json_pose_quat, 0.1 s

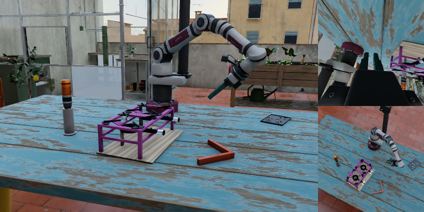R 212 269 137, -25 -68 -69, 97 -19 -17, 12. Camera 1343 339 364, -94 -25 -24, -26 97 1
{"arm": {"position": [0.212, 0.269, 0.137], "rotation": [0.184, 0.689, 0.609, -0.348], "gripper": 0.012}}

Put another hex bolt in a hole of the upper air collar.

{"arm": {"position": [0.178, 0.304, 0.129], "rotation": [0.117, 0.745, 0.523, -0.397]}}
